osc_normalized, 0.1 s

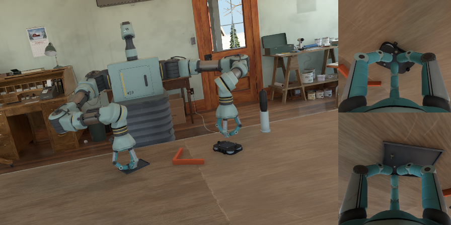R 512 -89 772, 7 5 -100, -12 99 4, 13, tips 0 -14 132, 12 7 133, -13 7 133. L 461 360 809, -1 -4 -100, 0 100 -4, 12, tips 0 14 133, 12 -7 133, -12 -7 132. Base. Camera 1581 8 1247, -97 9 -24, 13 98 -15

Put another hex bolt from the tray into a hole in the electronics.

[0.001, -0.001, -0.016, 0.000, 0.000, 0.000, 0.82, 0.000, 0.000, 0.000, 0.000, 0.000, 0.000, 0.000, 0.000, 0.000, 0.019, -0.033, 0.047, -0.063, -0.005, -0.146, 0.83, 0.000, 0.000, 0.000, 0.000, 0.000, 0.000, 0.000, 0.000, 0.000, 0.000, 0.000, 0.000]
